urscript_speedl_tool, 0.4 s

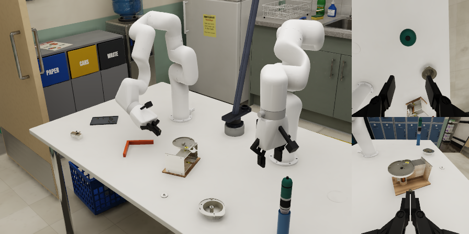R -129 832 1655, 64 38 -67, -73 -1 -69, 2. L 271 676 1119, 0 100 0, -88 0 -48, 60. Camera 953, -2 42 91, 100 5 0

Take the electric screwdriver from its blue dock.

speedl(in_tool([-0.001, 0.002, 0.004, 0.00, 0.00, 0.00]), a=5) # right
rq_move(255) # right
speedl(in_tool([0.161, 0.000, -0.024, -0.01, 0.00, -1.28]), a=5) # left
rq_move(82) # left
